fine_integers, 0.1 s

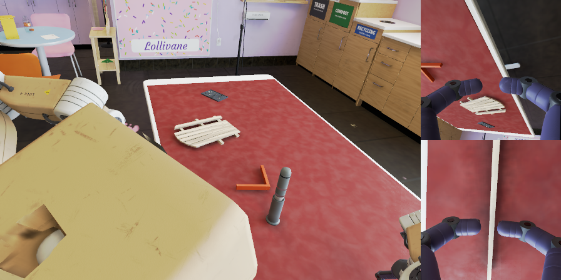R 534 -394 50, -1 0 -100, 52 85 -1, 17, tips 0 -19 127, 0 14 126. L 401 292 240, 42 0 -91, -42 89 -19, 18, tips 0 17 130, 0 -17 131. Base. Camera -27 -133 758, 74 39 -56, 50 -86 6
53359,-39380,4988,-8499,-30170,72,1667,0,-1882,12682,0,1445,12586,40092,29222,23988,-6401,26367,-1427,1780,0,1740,13019,0,-1701,13057,0,0,0

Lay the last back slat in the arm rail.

53746,-39204,2732,-8503,-30203,82,486,0,-1258,12550,0,733,12405,40108,29236,23980,-6406,26371,-1452,1788,0,1740,13019,0,-1786,13075,-3,-4,-1
